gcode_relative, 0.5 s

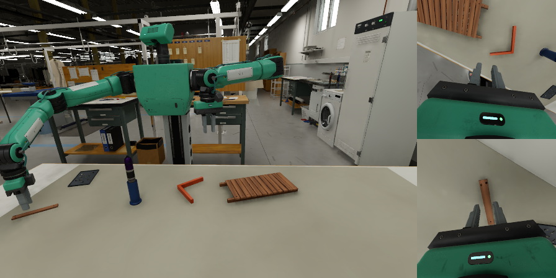R 739 -389 47, 0 0 -100, -82 -57 0, 32. L 504 300 267, 0 0 -100, 38 -93 0, 24. Base. Camera 1320 382 515, -94 -10 -33, -9 100 -4

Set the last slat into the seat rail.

T1 G91 G1 X3.2 Y-6.8 Z-30.9 A0.0 B-0.4 C-0.5 S31.5
